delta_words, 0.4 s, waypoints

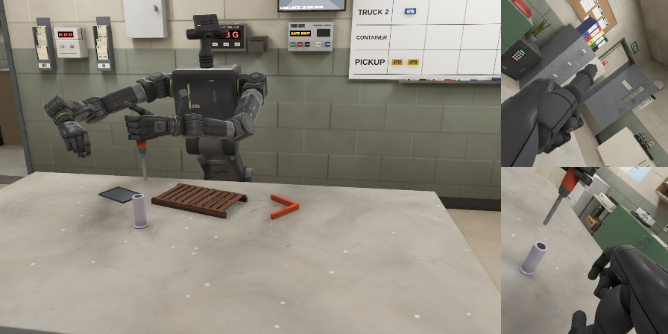R -549 412 1369, 24 95 -22, 57 -32 -76, 28, tips 16 17 107, 16 77 107, 7 43 74, -10 41 66, -21 39 60. L -399 266 1296, -98 -6 16, 15 11 98, 0, tips 67 -94 80, 22 -38 69, 5 -32 58, -11 -30 58, -28 -40 71. Base. Camera 618, 0 31 95, 100 1 0

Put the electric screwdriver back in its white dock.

R right 2 up 1 tipaway 0 open 1t500500500i500500500m500500499r500500500l500501499 L right 2 up 1 tipaway 0t497499500i500498495m500496497r500498497l500500497 B505481500
